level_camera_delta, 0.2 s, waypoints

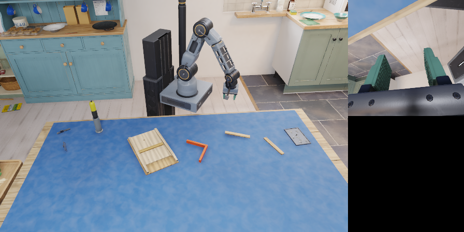R 350 956 1443, 5 97 25, -98 0 21, 56. Base. Camera 1085, -2 61 79, 100 3 0

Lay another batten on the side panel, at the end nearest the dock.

R501500503500498500500 B550498446
